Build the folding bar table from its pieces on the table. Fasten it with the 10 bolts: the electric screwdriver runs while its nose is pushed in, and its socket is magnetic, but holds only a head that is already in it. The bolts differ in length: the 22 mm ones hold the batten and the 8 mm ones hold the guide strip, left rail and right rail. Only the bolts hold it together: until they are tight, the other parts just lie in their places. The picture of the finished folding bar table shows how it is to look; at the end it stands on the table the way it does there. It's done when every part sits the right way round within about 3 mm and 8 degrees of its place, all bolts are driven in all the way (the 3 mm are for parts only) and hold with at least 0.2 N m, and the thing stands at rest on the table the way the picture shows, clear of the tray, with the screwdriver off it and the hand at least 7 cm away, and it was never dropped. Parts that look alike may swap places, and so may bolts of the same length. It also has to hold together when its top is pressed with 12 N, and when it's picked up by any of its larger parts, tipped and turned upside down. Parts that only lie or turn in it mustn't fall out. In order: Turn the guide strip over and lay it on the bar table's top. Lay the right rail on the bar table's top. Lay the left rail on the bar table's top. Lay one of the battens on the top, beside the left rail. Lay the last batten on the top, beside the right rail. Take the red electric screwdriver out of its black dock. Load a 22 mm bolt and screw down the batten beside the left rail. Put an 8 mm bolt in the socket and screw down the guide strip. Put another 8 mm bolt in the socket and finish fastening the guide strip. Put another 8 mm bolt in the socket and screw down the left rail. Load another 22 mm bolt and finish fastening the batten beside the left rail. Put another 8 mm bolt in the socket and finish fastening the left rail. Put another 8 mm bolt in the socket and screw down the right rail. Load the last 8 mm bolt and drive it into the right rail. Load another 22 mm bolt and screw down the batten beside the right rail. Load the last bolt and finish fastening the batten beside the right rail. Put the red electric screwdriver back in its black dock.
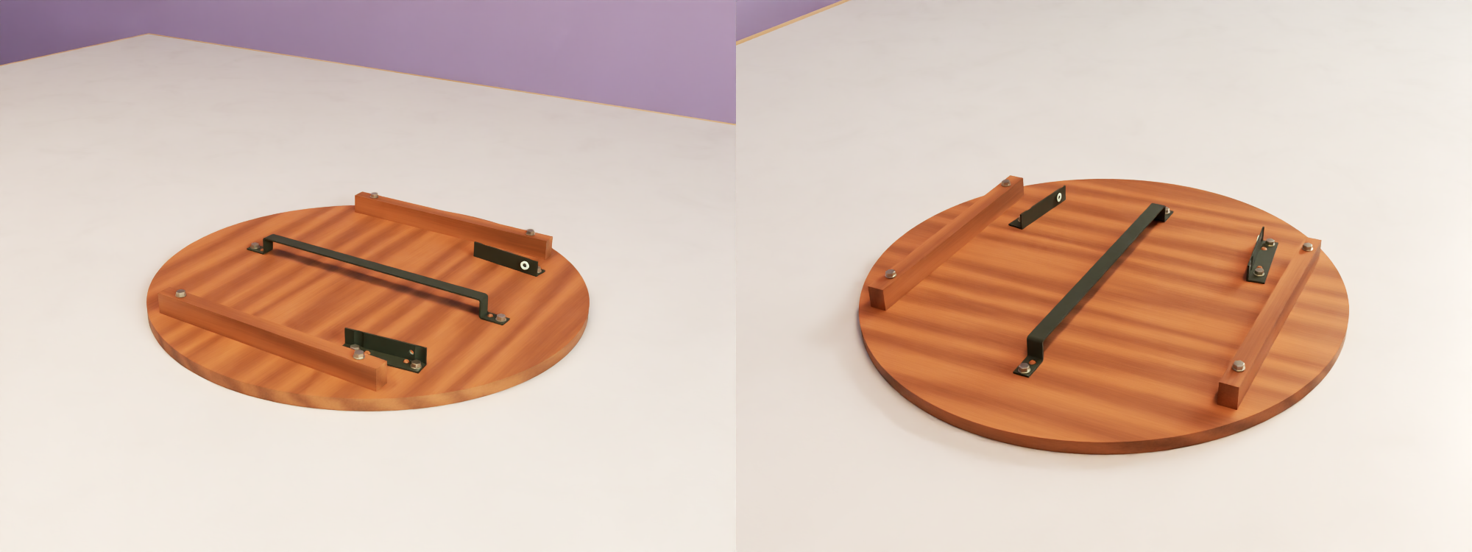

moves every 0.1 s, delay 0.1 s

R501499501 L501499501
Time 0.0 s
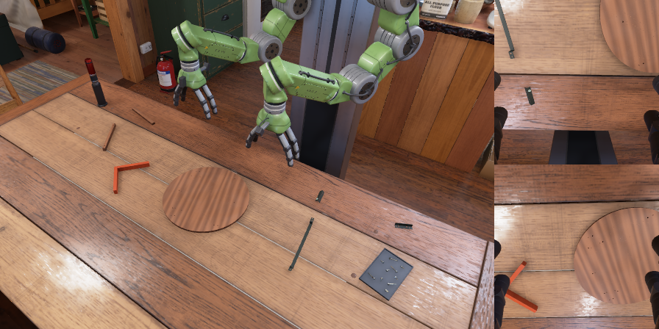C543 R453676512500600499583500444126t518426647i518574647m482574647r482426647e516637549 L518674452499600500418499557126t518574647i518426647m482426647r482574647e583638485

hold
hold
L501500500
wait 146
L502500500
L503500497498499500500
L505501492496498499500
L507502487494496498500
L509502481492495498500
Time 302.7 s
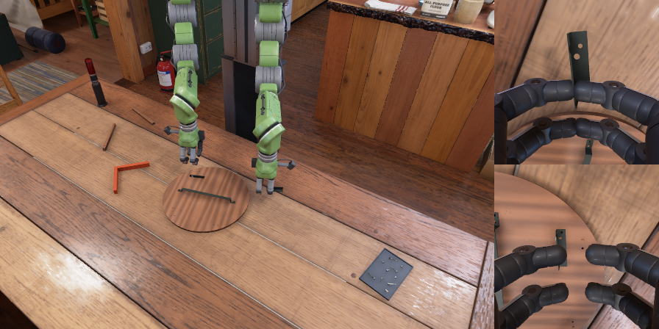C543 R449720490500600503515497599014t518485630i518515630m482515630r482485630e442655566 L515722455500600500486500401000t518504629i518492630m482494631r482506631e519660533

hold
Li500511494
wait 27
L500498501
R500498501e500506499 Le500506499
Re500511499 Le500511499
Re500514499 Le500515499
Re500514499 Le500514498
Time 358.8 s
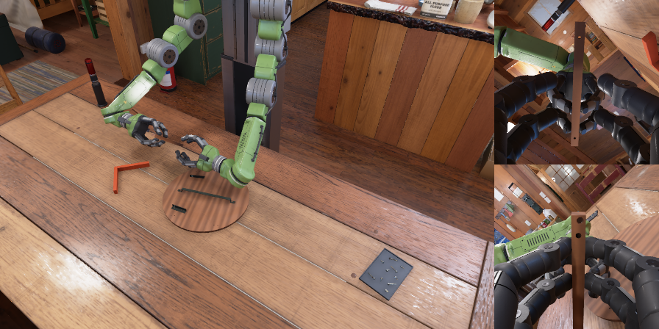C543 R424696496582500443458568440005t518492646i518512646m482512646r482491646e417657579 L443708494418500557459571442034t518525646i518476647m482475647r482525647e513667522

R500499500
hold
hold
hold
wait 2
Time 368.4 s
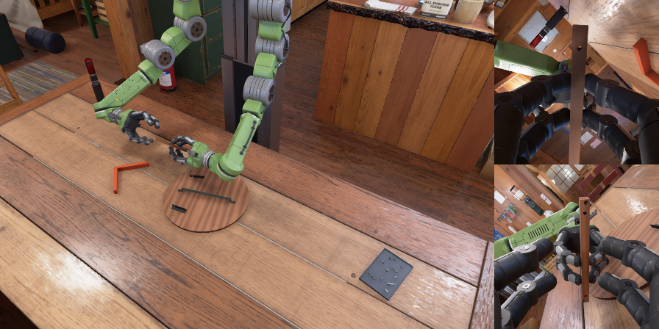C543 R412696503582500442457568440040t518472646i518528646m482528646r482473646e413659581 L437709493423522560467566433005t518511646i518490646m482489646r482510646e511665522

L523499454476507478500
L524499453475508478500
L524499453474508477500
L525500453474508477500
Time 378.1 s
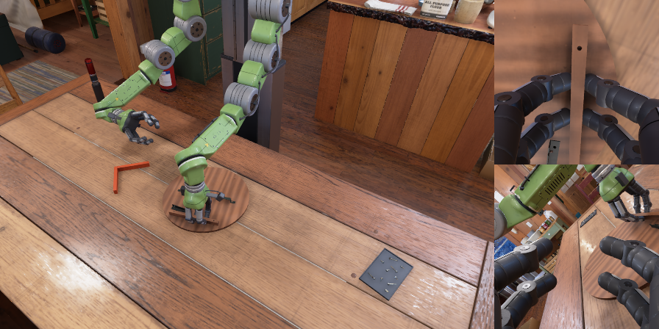C543 R412696503582500442457568440040t518472646i518528646m482528646r482473646e413659582 L460732432502600499473500404005t518511646i518490646m482490646r482510646e496660501

hold
hold
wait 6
L500500501
L500501501
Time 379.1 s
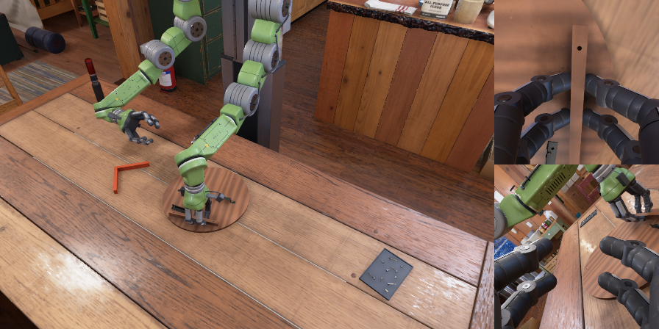C543 R412696503582500442457568440040t518472646i518528646m482528646r482473646e413659582 L460732432502600499473500404005t518511646i518490646m482490646r482510646e496660500

L500501501
L501501501
hold
hold
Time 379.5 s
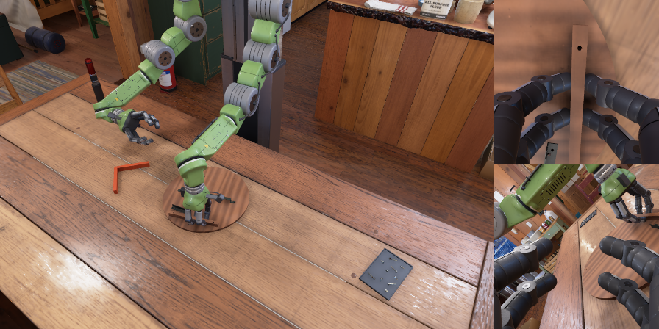C543 R412696503582500442457568440040t518472646i518528646m482528646r482473646e413659582 L460733432502600499473500404005t518511646i518490646m482490646r482510646e496660500

hold
hold
hold
L500500501
hold
Lr500476488
L500500500
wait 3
L501501501
hold
hold
Lt500483492
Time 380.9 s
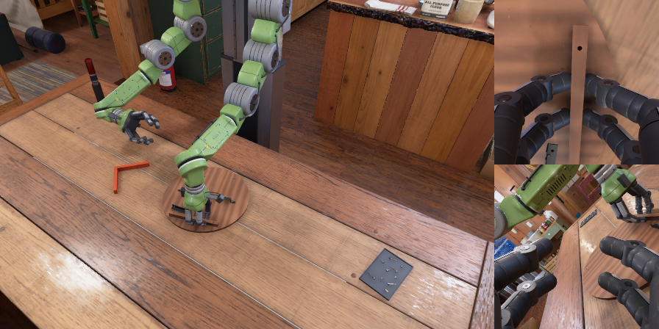C543 R412696504582500442457568440040t518472646i518528646m482528646r482473646e413659581 L460733432502600499473500404005t518511646i518490646m482490646r482510646e496660500

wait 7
L501499501
hold
hold
hold
hold
hold
L500499500
hold
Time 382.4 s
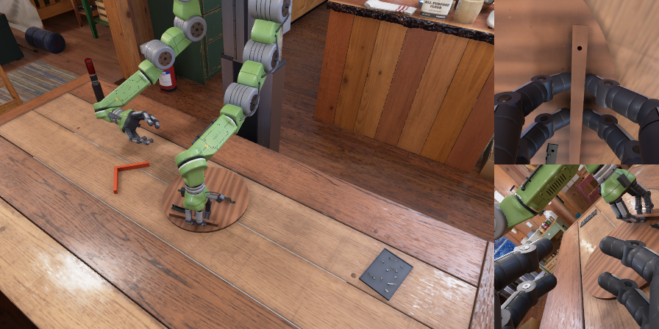C543 R412696503582500442457568440040t518472646i518528646m482528646r482473646e413659582 L460733432502600499473500404005t518511646i518490646m482490646r482510646e496660500

hold
Lt500487494i500519491m500520491r500481492
Lt500496498i500507497m500507497r500493497
Lt500501500i500499500m500499500r500501500
Lt500501500i500499500r500501500
Lt500502500i500499500m500499500r500502500
Lt500502500i500499500m500499500r500502500
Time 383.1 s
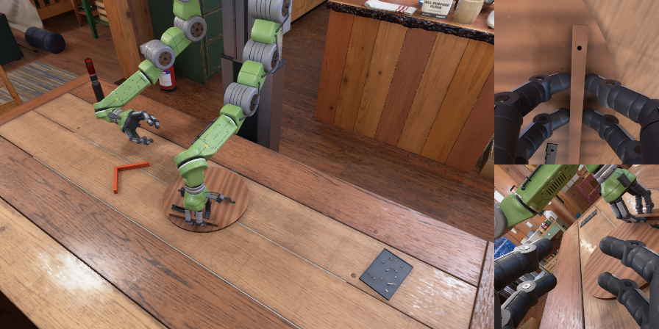C543 R412696503582500442457568440040t518472646i518528646m482528646r482473646e413659581 L460733432502600499473500404009t518513646i518488647m482487647r482512647e496660500

Lt500506500i500493500m500494500r500507500
Li500492499m500493499
Li500494500m500494500
Lm500497500
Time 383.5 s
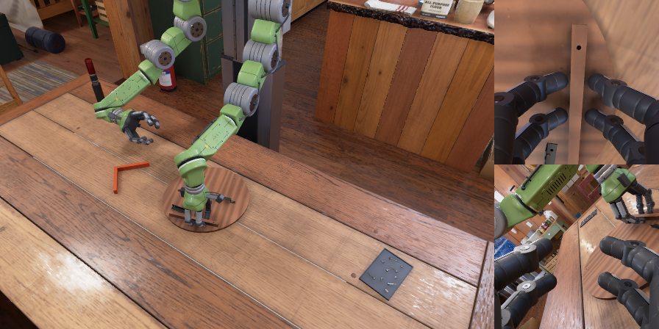C543 R412696503582500442457568440040t518472646i518528646m482528646r482473646e413659581 L459733432502600499473500404019t518518646i518483647m482483646r482517647e496660500

Lr500502500
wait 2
L501498501
L501495501
L501490501
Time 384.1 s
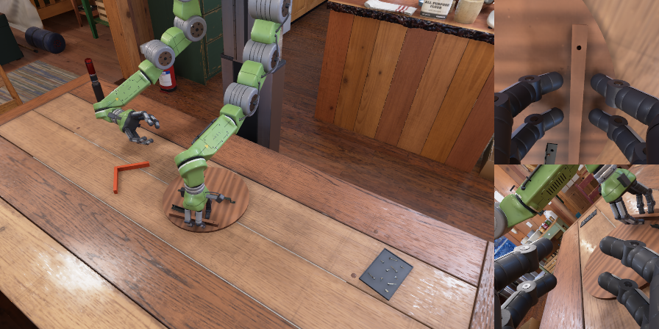C543 R412696503582500442457568440040t518472646i518528646m482528646r482473646e413659582 L460733432502600499473500404023t518519646i518480647m482480646r482520647e496660500

L500485501
L500478501
L500472501
L500470501
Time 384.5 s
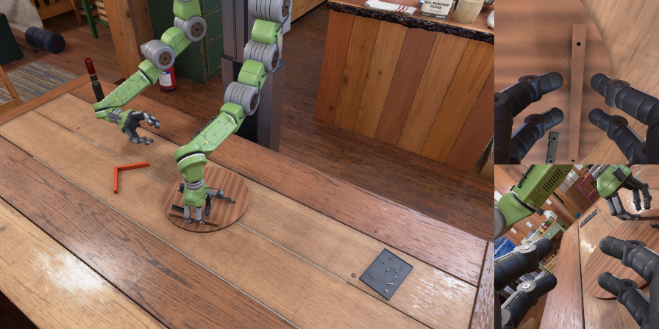C543 R412696503582500442457568440040t518472646i518528646m482528646r482473646e413659582 L460727432502600499473499404023t518519646i518480647m482480646r482520647e496660501

L500471500
L501478501
L501485501
L501493501
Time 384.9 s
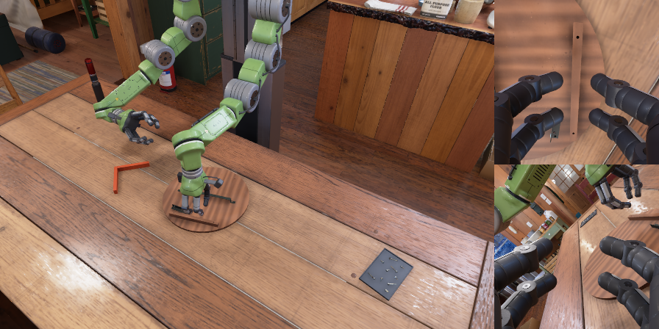C543 R412696503582500442457568440040t518472646i518528646m482528646r482473646e413659581 L459715432502600499473499404023t518519646i518480647m482480646r482520647e496657501

hold
hold
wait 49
R500498501 L500498501
R500492501e498493498 L500492501
